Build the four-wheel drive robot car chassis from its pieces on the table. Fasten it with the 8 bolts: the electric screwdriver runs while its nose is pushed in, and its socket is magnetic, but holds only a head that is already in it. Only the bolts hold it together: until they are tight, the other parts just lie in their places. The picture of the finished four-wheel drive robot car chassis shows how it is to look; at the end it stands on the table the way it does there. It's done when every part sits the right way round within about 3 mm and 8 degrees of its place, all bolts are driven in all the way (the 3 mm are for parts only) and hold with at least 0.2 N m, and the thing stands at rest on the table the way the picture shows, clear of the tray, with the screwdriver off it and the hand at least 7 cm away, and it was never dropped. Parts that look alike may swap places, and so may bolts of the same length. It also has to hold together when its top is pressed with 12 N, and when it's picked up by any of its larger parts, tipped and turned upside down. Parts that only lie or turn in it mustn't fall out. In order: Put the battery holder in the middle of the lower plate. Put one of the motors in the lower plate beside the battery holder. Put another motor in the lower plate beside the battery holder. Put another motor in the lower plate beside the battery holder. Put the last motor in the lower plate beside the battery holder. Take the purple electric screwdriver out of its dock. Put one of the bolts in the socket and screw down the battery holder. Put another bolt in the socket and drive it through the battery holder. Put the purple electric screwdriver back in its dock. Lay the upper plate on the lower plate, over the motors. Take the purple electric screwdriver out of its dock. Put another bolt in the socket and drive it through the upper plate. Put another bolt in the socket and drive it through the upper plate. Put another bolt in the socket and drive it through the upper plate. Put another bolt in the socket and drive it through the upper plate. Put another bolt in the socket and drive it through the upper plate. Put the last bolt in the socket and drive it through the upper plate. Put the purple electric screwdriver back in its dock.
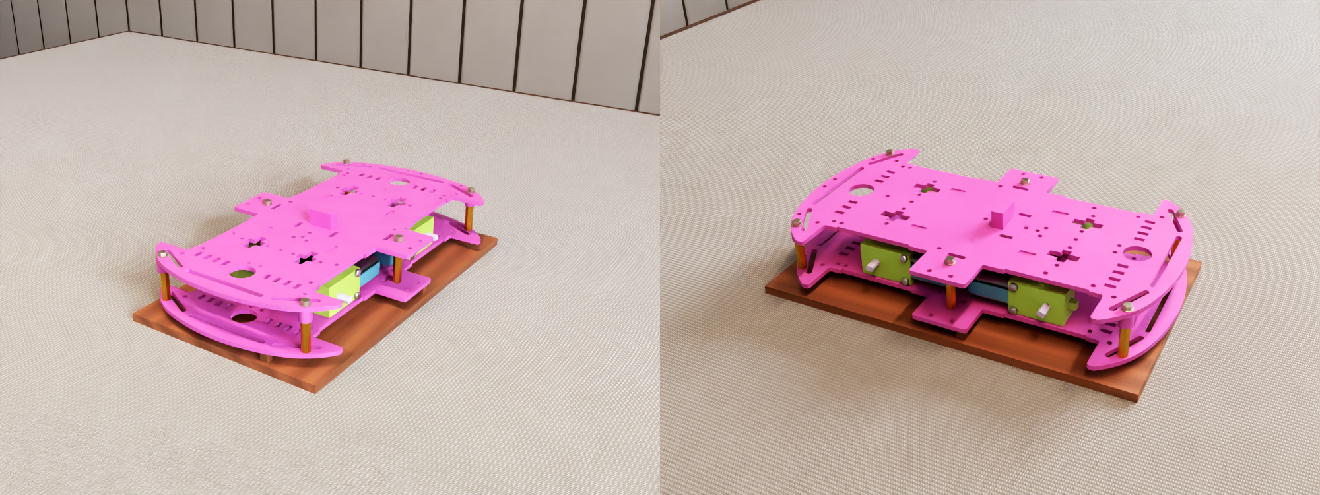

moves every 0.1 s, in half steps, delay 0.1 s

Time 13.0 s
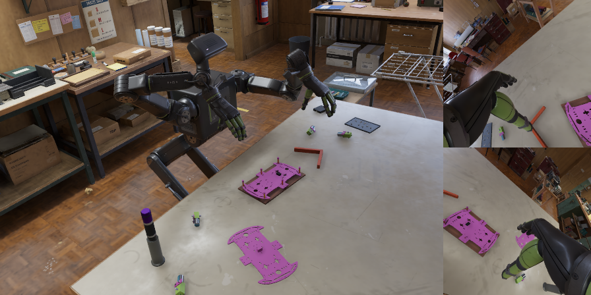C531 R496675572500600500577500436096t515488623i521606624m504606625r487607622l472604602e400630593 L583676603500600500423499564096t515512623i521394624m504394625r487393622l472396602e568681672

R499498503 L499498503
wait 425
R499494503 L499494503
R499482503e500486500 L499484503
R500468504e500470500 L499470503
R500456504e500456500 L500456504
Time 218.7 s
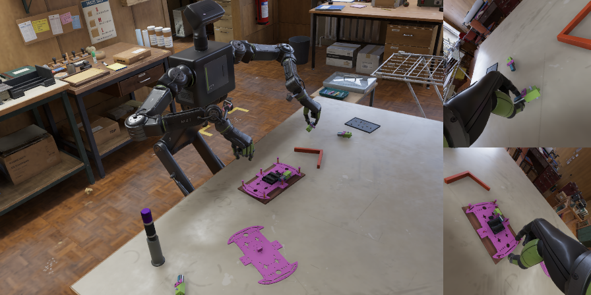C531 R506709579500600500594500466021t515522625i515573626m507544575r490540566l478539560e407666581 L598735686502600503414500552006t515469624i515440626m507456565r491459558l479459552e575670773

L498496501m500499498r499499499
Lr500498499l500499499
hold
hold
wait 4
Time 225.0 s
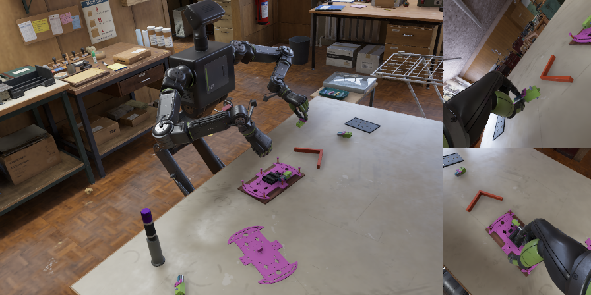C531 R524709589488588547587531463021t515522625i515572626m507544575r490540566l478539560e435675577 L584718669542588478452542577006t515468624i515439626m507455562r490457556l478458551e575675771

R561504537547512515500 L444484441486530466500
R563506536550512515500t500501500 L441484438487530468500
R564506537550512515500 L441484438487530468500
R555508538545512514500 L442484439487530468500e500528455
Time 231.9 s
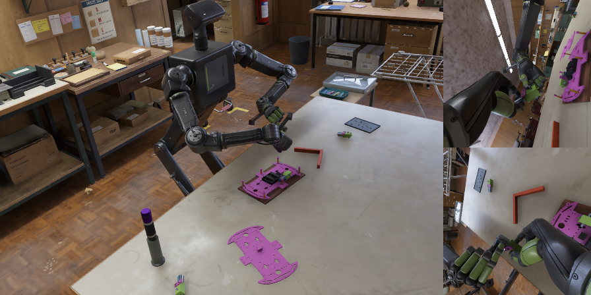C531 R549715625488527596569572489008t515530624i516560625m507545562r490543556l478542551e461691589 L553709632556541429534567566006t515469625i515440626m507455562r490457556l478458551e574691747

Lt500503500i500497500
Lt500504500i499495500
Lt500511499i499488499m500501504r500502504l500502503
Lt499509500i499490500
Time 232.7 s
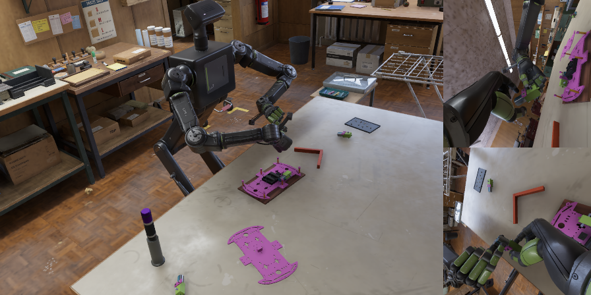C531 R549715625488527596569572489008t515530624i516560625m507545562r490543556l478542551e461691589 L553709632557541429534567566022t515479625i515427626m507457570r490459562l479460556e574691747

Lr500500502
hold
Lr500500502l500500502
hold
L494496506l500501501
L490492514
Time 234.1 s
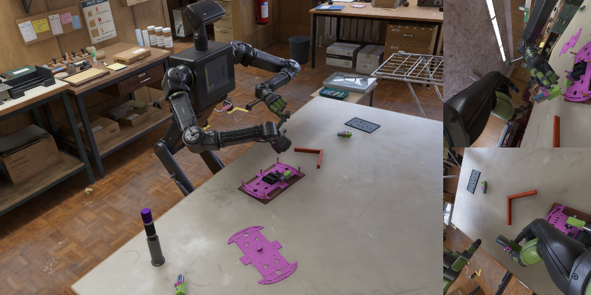C531 R547716620490538592569569479008t515530624i516560625m507545562r490543556l478542551e458688586 L557697634554560441515562577022t515479624i515428626m507457574r490459566l478461559e580682743

R478500436455504496500 L562498553525478539500
R477502434453504497500 L553508573523482535500
R477504434453504497500 L550514579520482532500e497450573
R478502431455504496500t502513496 L550518579522482531500
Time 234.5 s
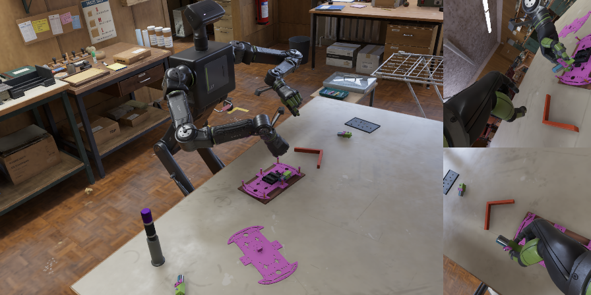C531 R543718605494566575570556456008t516530624i516560625m507545562r490543556l478542551e452682582 L570697643541583462487547587022t515479624i515428626m507457574r490459566l478461559e582670752

R477500430455504496500 L552522581523482533500
R479502433455504496500 L548524583522484531500
R477502434454504494500 L546524584520484532500
R475506438454504494500 L545524583519482530500
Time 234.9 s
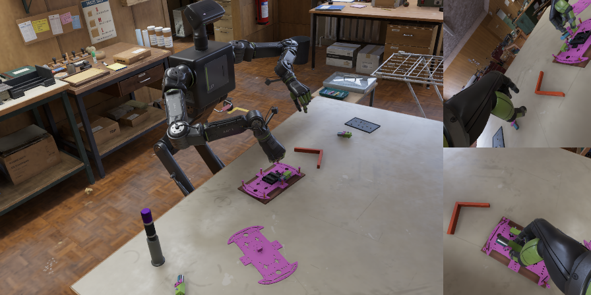C531 R538720588498588547570535437008t516530624i516560625m507545562r490543556l478542551e445677579 L581703662524595481466526590022t515479624i515428626m507457574r490459566l478461559e579661768

R473508439455504496500i502490497e470488493 L541520576519484526500
R474512441456504497500 L535516563517488523500
R480518454465504496500 L526510545511492517500
R483528470475502497500 L515506528508494512500
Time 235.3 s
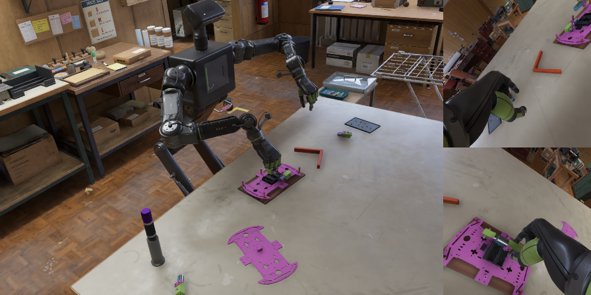C531 R533722573502599515568509428008t516530624i516560625m507545562r490543556l478542551e438675577 L590708679505600496453506588022t515479624i515428626m507457574r490459566l478461559e574657779

R491538482486502497500 L506504513
R496546490
R497540495 L498498501
R497526499
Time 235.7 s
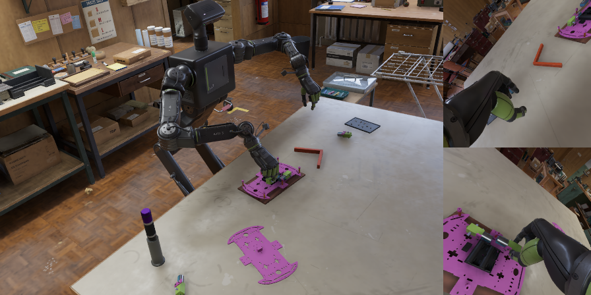C531 R531731568503600502567500426007t516530624i516560625m507545562r490543556l478542551e435678579 L592709683500600500450500587022t515479624i515428626m507457574r490459566l478461559e573656780

R496512500
hold
hold
Ri501489496
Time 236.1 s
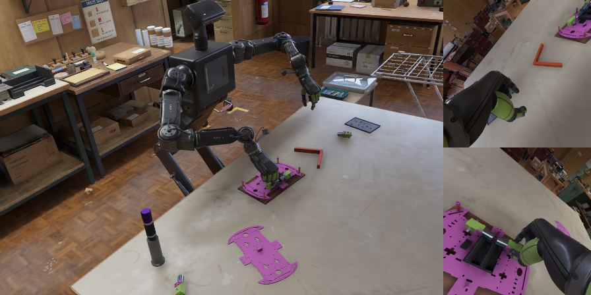C531 R531735567503600503567500426005t516533623i517560625m507545562r490543556l478542551e435680579 L592709683500600500450500587022t515479624i515428626m507457574r490459566l478461559e573656780

hold
hold
hold
hold
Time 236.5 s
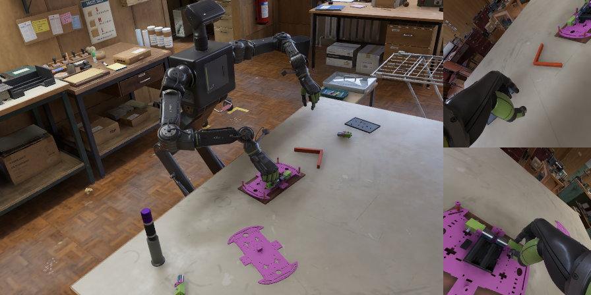C531 R531735568503600503567500426005t516533623i516559625m507545562r490543556l478542551e435680579 L592709683500600500450500587022t515479624i515428626m507457574r490459566l478461559e573656780

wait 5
Rt500511497
hold
hold
hold
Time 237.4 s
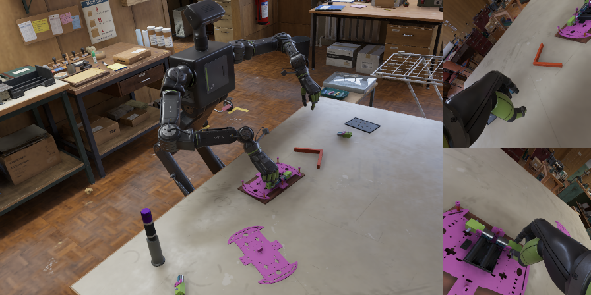C531 R531735567503600503567500426005t516532623i516559625m507545562r490543556l478542551e435680579 L592709683500600500450500587022t515479624i515428626m507457574r490459566l478461559e573656780

hold
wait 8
R499498498503500501500
R500502496511498498500
R500504493516496495500
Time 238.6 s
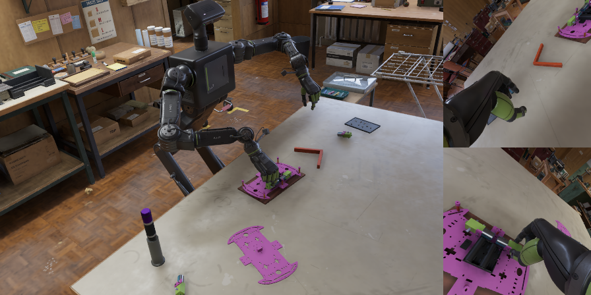C531 R531735567503600505567501426005t516532624i516559625m507545562r490543556l478542551e435680579 L592709683500600500450500587022t515479624i515428626m507457574r490459566l478461559e573656780

R497506495
R497502499
R497500502
R497498502
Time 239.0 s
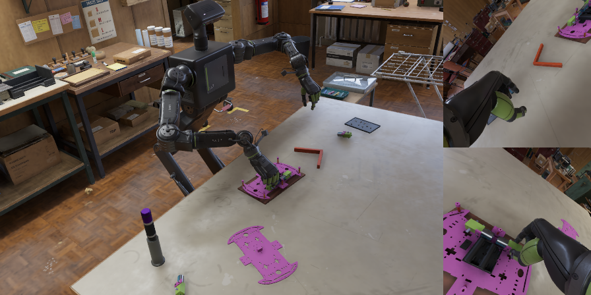C531 R531736567505599510569504427005t516532624i516559625m507545562r490543556l478542551e434680579 L592709683500600500450500587022t515479624i515428626m507457574r490459566l478461559e573656780

R498498504
hold
R499498503
R501498502
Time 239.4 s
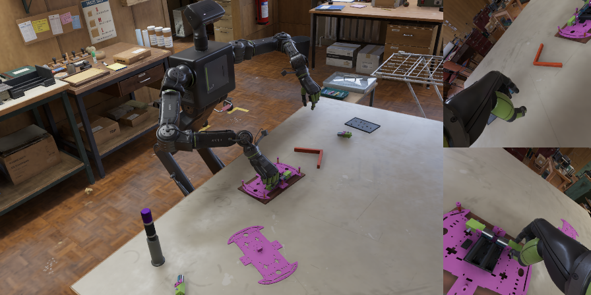C531 R531736567505599510568504427005t516532624i516559625m507545562r490543556l478542551e434680579 L592709683500600500450500587022t515479624i515428626m507457574r490459566l478461559e573656780

R501498502501500497500
R498500501504500495500
R496504498509500492500
R495504496508500490500
